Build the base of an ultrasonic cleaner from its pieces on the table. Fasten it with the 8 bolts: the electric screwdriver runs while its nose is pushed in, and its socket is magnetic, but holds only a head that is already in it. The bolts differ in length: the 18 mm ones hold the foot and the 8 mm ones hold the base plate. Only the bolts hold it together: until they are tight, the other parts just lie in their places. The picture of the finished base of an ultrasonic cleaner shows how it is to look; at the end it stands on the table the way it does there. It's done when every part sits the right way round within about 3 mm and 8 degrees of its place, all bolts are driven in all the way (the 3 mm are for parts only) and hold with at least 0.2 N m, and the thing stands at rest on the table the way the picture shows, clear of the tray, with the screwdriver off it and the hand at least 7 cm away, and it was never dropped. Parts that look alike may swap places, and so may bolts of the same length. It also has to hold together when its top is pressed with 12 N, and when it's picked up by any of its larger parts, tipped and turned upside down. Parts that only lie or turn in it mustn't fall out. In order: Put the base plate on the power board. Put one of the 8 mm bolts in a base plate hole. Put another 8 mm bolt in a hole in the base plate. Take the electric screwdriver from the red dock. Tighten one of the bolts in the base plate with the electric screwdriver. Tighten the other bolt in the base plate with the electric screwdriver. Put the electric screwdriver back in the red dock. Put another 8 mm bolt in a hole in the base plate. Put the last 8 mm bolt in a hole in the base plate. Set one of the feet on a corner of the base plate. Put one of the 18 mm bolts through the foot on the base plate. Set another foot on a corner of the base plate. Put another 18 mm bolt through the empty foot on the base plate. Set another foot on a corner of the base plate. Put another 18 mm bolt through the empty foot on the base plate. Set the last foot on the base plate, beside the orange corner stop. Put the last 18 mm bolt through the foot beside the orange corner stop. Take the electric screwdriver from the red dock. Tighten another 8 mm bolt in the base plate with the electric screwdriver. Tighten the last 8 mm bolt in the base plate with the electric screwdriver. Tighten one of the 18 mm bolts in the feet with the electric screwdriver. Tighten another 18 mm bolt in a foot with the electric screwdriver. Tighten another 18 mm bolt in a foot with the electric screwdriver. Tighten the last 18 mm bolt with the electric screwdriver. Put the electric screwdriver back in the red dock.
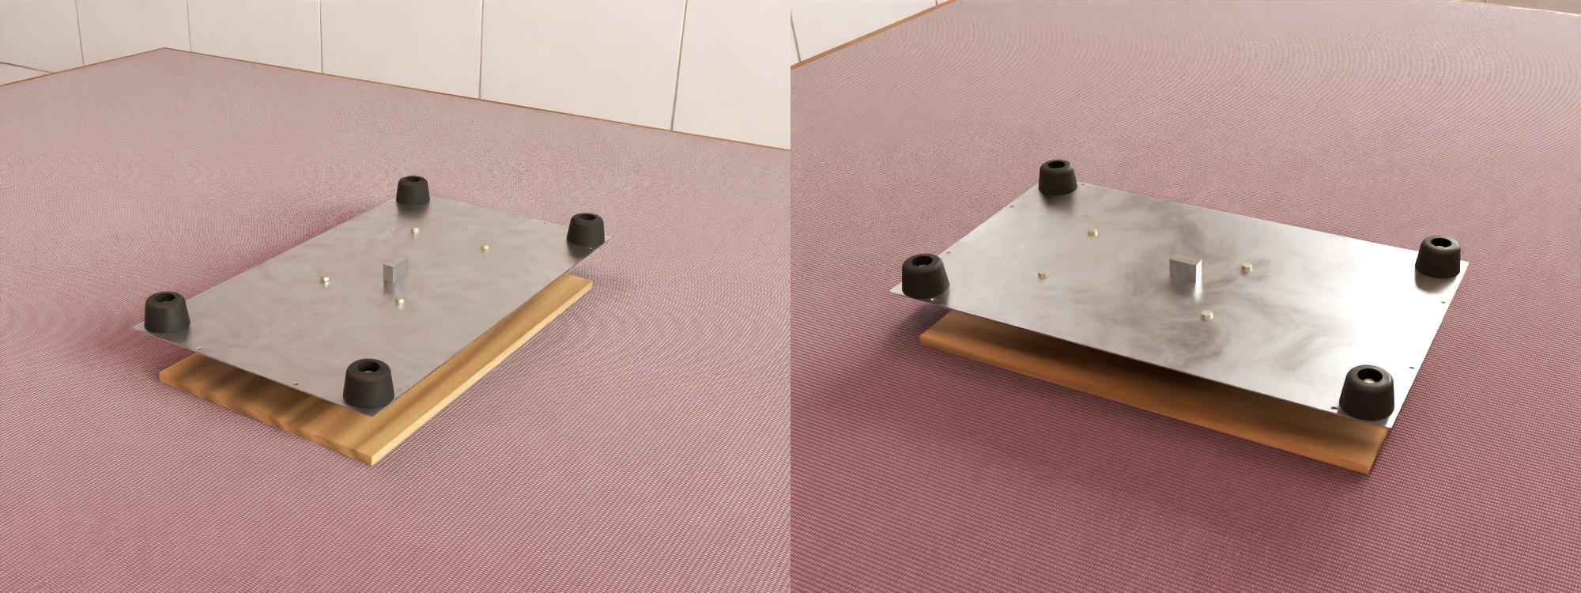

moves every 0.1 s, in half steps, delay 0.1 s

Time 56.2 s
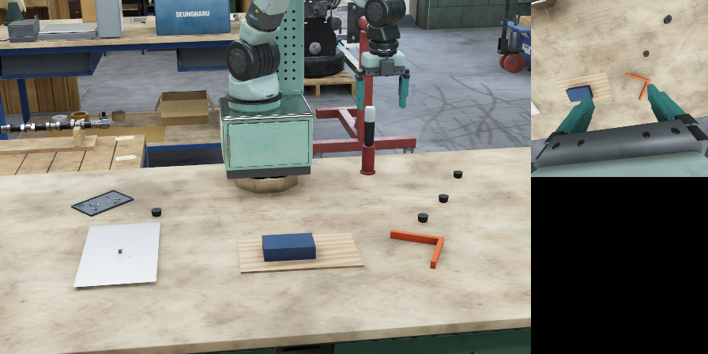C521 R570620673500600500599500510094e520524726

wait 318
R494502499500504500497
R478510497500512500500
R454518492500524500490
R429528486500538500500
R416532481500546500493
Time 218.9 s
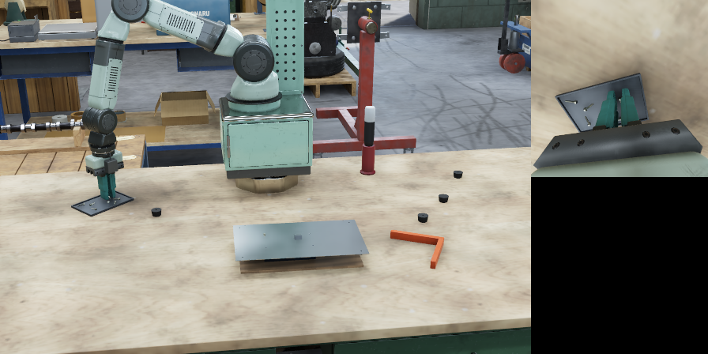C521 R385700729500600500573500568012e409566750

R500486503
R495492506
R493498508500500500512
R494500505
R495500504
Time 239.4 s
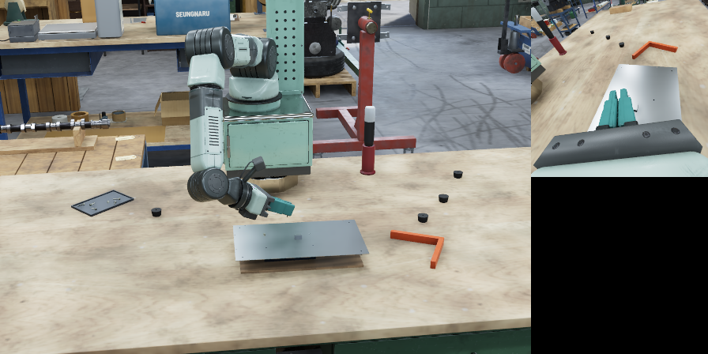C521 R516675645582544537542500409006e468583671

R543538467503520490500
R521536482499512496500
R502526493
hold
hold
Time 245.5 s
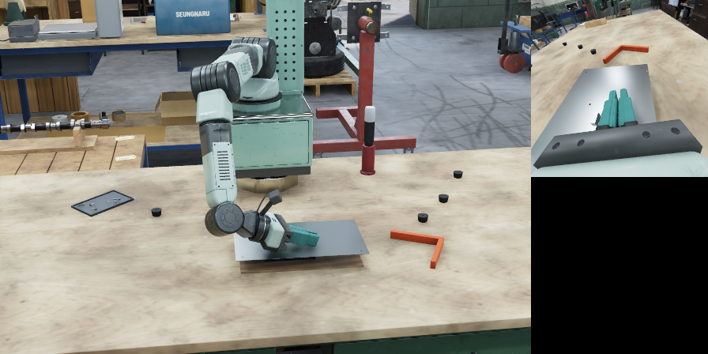C521 R528688632590536525527500404006e471602667

hold
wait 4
Re485504504
hold
hold
hold
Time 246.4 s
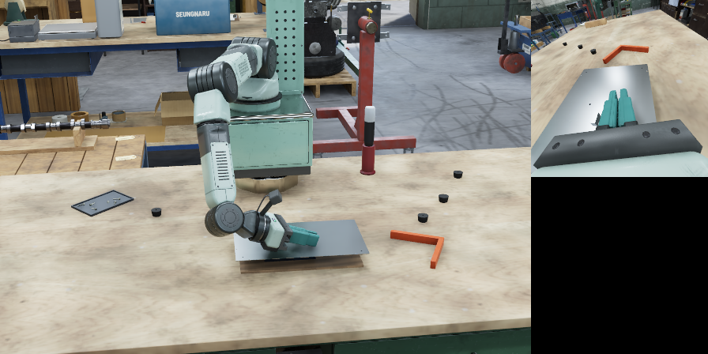C521 R528688632590536525527500404006e469602667

hold
hold
hold
hold
hold
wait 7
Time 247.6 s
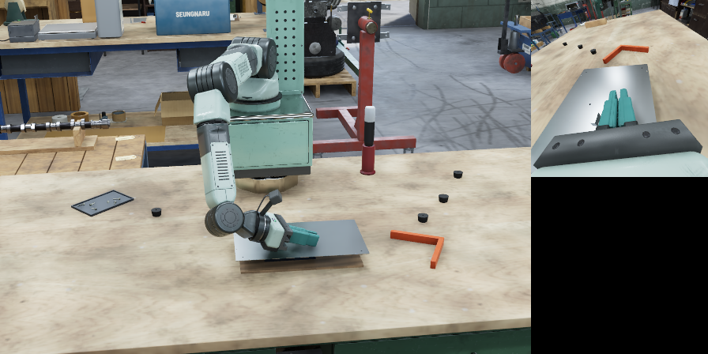C521 R528688632590536525527500404006e469602667

hold
R500502500
hold
R501502502500502503500
hold
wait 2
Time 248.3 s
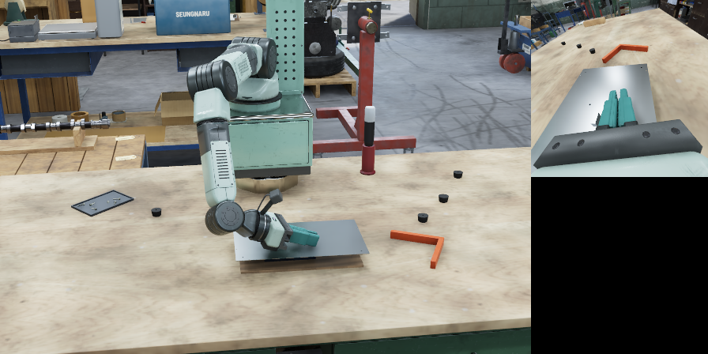C521 R528688632590537524526500403006e469601668

hold
hold
hold
hold
hold
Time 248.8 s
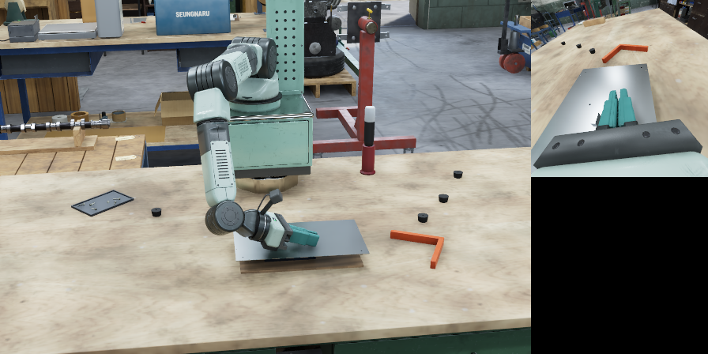C521 R528688632590537524526500403006e469601668

hold
hold
hold
hold
hold
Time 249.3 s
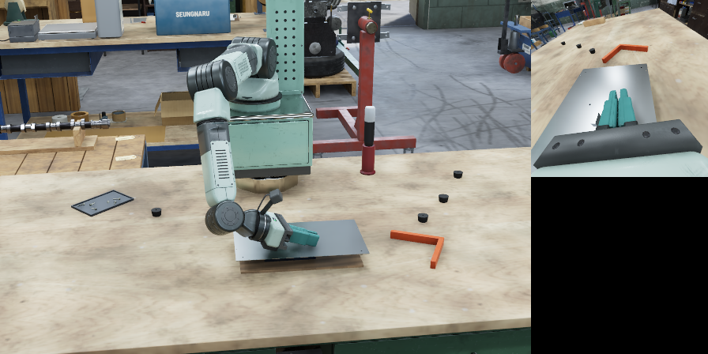C521 R528688632590537524526500403006e469601668

hold
hold
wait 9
R500502500
hold
hold
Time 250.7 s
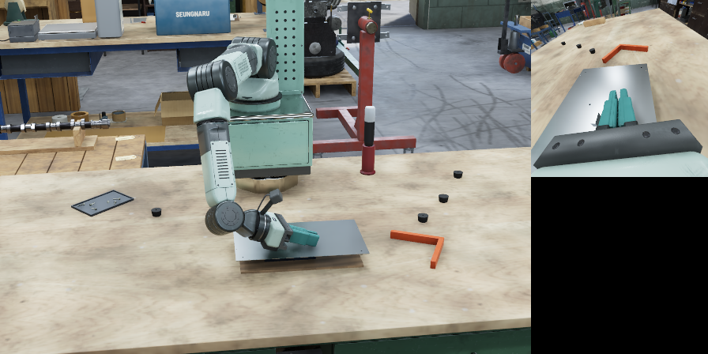C521 R528688632590537524526500403006e469601668

hold
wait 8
R500500500500500500518
hold
hold
hold
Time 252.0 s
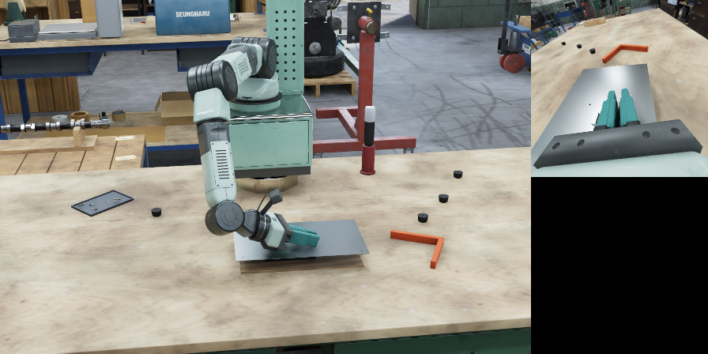C521 R528688632590537524526500403017e469601668

hold
hold
hold
hold
hold
